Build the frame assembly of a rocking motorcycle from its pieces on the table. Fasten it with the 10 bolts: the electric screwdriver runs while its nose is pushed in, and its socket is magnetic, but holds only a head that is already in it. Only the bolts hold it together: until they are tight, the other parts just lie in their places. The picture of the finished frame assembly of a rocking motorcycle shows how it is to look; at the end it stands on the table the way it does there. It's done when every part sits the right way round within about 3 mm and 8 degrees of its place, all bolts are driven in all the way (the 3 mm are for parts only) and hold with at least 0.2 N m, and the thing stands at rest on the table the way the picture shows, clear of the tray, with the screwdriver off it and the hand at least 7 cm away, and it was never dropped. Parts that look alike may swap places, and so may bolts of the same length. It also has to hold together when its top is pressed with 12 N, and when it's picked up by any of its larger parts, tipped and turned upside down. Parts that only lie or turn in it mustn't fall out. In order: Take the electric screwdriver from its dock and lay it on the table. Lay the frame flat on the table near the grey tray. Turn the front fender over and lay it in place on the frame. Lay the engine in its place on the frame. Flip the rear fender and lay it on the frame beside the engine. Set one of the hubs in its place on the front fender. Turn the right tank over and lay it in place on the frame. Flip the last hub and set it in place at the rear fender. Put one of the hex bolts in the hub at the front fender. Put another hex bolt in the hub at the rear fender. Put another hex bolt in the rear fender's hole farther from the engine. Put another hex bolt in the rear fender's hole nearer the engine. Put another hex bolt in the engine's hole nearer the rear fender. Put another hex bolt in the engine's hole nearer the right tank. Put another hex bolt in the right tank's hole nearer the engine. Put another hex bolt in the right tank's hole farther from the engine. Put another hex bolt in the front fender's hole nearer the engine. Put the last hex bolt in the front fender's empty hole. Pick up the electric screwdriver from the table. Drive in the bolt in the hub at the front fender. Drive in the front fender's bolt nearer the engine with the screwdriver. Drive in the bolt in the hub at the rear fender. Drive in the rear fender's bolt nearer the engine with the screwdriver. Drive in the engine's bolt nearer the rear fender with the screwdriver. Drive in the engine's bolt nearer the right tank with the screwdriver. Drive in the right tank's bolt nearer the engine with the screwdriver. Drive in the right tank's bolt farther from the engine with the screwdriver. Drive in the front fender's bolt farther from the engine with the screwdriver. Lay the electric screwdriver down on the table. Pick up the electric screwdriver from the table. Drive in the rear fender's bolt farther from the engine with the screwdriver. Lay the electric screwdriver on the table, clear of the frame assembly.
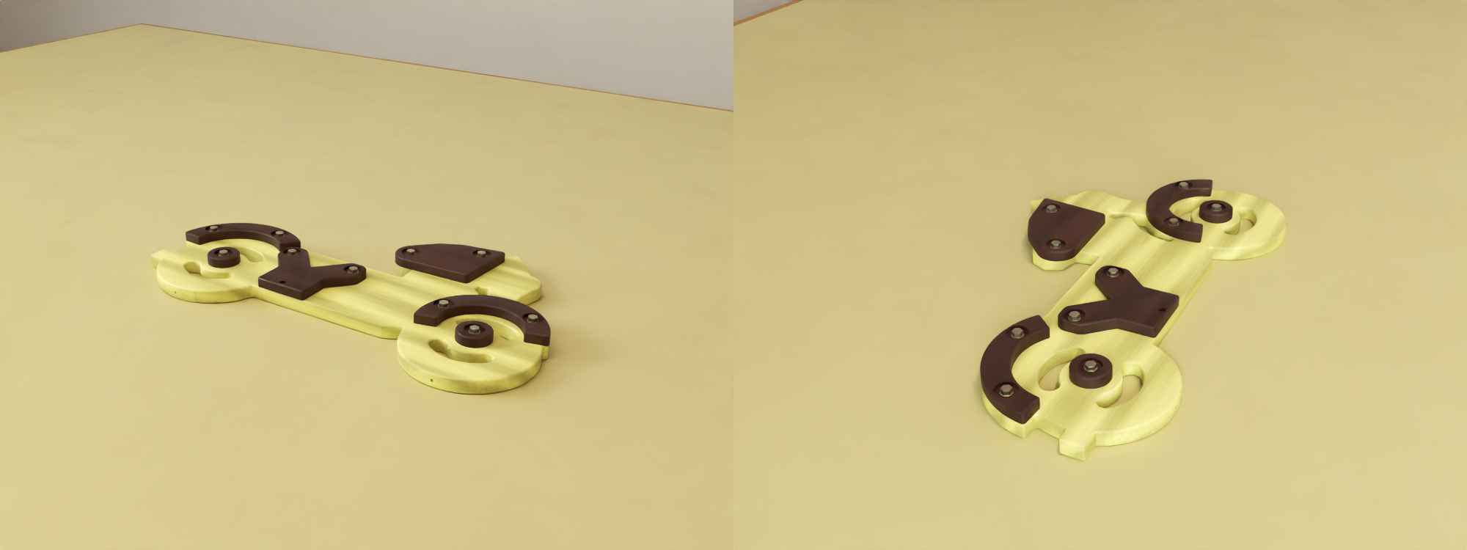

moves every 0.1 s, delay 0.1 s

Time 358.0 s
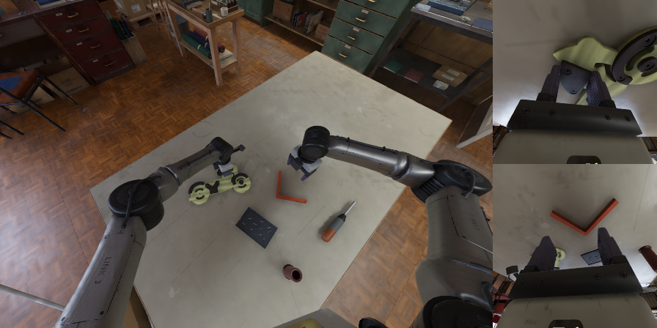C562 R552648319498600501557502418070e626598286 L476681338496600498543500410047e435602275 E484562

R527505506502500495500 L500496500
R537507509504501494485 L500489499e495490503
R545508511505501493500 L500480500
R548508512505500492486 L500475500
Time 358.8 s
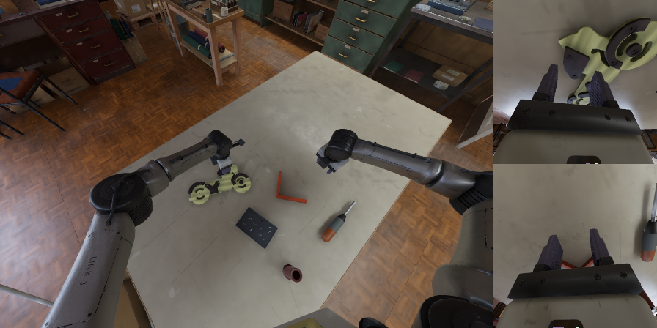C562 R589655329519597513556500417047e640590273 L475670338496600498543500410053e430595276 E484562

R550508512506500491500
R550508512505501491496
R550508513505501492500
R551508513505500492497
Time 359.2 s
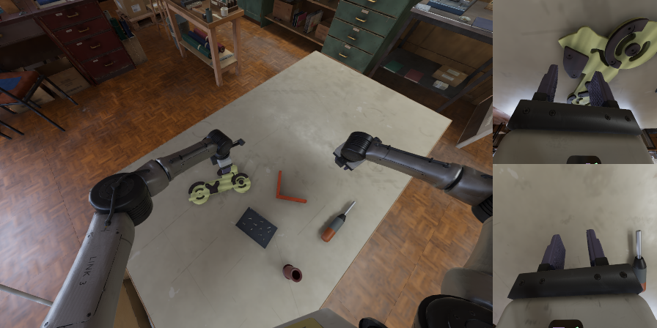C562 R611659334530593520556500417038e645587267 L475670338496600498543500410053e430596276 E484562

R551508513506500492500
R552508513506500492500
R550507513505500492500
R549507513505500491496
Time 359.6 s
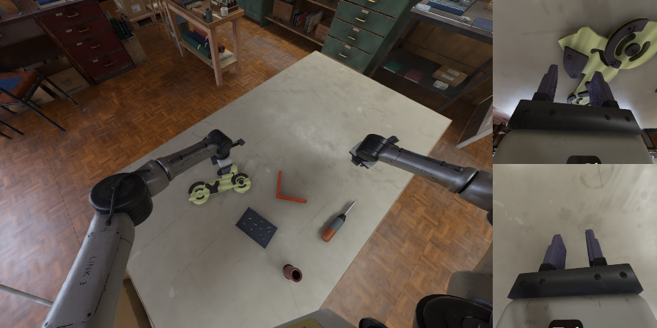C562 R630662339540588527556500417035e647585264 L475671338496600498543500410053e430596276 E484562

R548507513506500491500
R548506512506500492500
R548506511506500492500e499500501
R548507512506500492500
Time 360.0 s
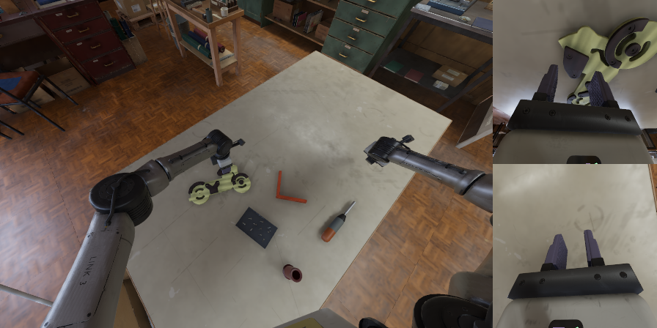C562 R652665344550580533555499417031e648585263 L475671338496600498544500410053e430596276 E484562

R547508513506501492500 L500500500
R547509513505501492500
R548508513505500492500
R550508513506500492500
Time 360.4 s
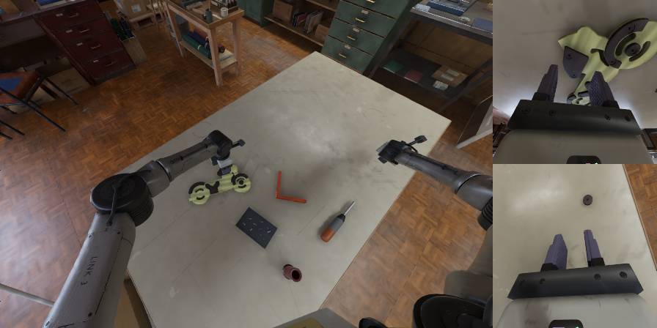C562 R672669350559571538555499416031e646589265 L475671338496600498543500410053e431596276 E484562

R548508513506500492500
R542509512505500493500
R533513510504500494500
R523516508503500496500e478524519
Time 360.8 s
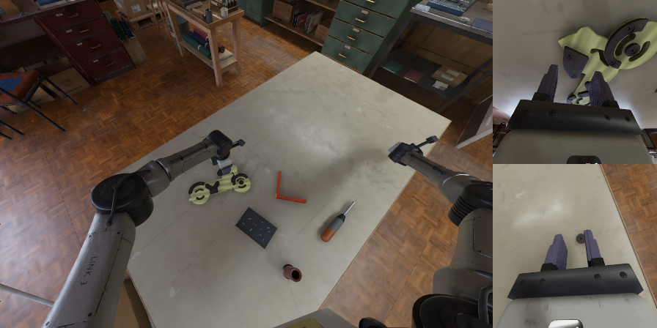C562 R693672355567561543555499416031e640597270 L475671338496600498543500410053e431596276 E484562

R511516504
R503513502
R500509500
hold
